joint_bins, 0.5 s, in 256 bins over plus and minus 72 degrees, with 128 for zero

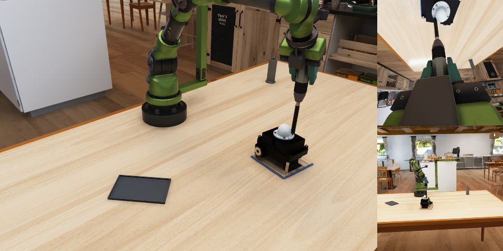R joints 18 36 29 63 -18 107 49, 480 101 268, -11 52 -84, -97 -23 -1, 35. Camera 875 -647 553, -66 58 -48, 66 75 0

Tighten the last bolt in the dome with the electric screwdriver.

128 129 128 129 129 126 128 0
